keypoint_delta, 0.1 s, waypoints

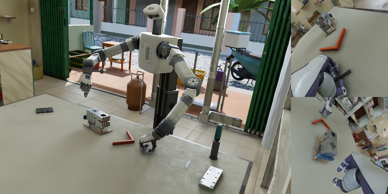R -363 605 1644, -21 97 -12, 32 -5 -95, 10, tips 15 29 125, 15 65 126, 7 43 74, -10 40 66, -22 39 60. L 74 778 1258, 0 100 0, 88 0 -47, 10, tips 18 -29 106, 18 -65 108, 7 -44 74, -10 -40 66, -21 -39 59. Base. Camera 778, 3 34 94, 100 -9 0

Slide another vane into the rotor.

R499500500502501496499501504t500500500i500500500m500500500r500500500l500500500 L500504500504500498496500502t500500500i500500500m500500500r500500500l500500500 B500500500
